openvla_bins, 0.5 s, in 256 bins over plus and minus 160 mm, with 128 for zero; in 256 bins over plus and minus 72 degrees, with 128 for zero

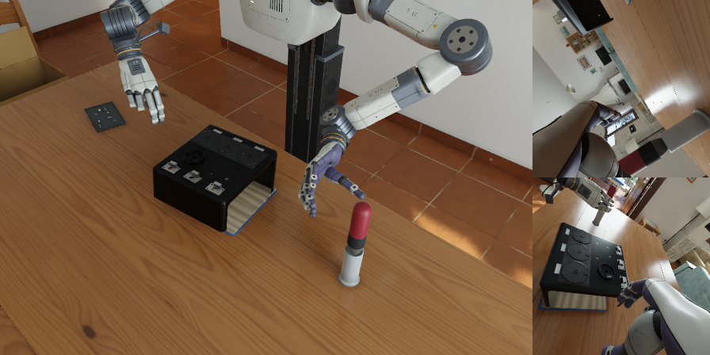R -291 -171 1165, 2 75 66, 45 58 -67, 67, tips 15 6 125, 24 88 125, 6 88 125, -10 40 66, -21 39 60. L 150 54 982, 37 74 -56, 93 -29 24, 96, tips 15 12 123, 21 -104 125, 4 -106 125, -12 -107 122, -28 -103 103. Base. Camera 1611, 0 -75 -66

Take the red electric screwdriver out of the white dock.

128 128 128 128 128 128 179 128 128 128 128 128 128 128 128 128 128 128 128 128 128 128 136 134 128 124 140 126 255 128 128 128 128 128 128 128 128 128 128 128 128 128 128 128 128 128 128
